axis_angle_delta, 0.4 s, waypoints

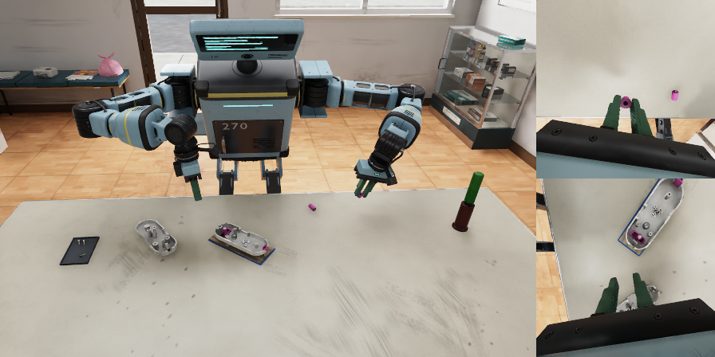R 466 -161 144, 5 12 -99, 97 22 8, 26. L 384 373 72, -15 -24 -96, 2 -97 24, 18. Camera 1402 -4 785, -84 5 -54, 6 100 0

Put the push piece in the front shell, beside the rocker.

right position: -0.1 6.6 1.6; rotation: 0.21 0.05 -0.98 25.6
left position: 3.0 -9.2 1.9; rotation: -0.87 0.49 0.00 14.6; gripper: 0.0
